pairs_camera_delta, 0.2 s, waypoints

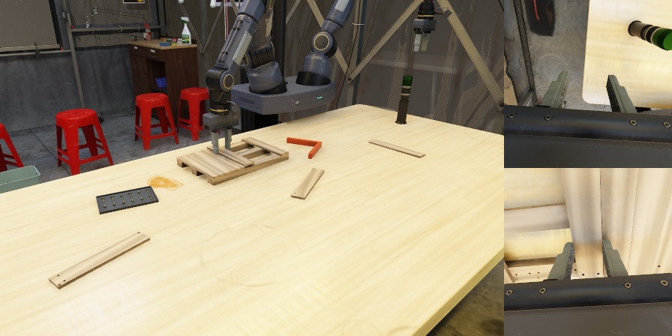R -100 -67 1247, 0 92 40, -76 26 -59, 38. L 744 -528 1661, 0 91 40, -78 25 -58, 52. Base. Camera 477, 0 -92 -40

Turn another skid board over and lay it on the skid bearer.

R: position x=-1 y=+3 z=+0 rotation rx=+0.0 ry=+0.0 rz=+0.0 grip=-7 | base forward=+0 left=+0 turn_left=+0.0
